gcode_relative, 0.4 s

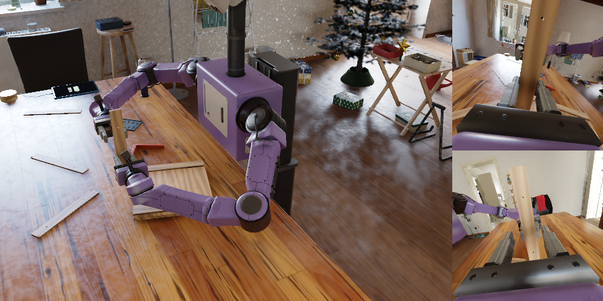R 470 -71 259, 0 100 0, 100 0 0, 57. L 470 14 217, 1 -100 -1, -100 -1 1, 36. Base. Camera 701 1264 987, -37 -77 -52, -90 44 0

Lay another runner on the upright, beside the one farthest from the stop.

T1 G91 G1 X0.2 Y1.0 Z0.2
T2 G91 G1 X0.4 Y-0.9 Z0.6 A0.0 B0.0 C0.0 S25.5
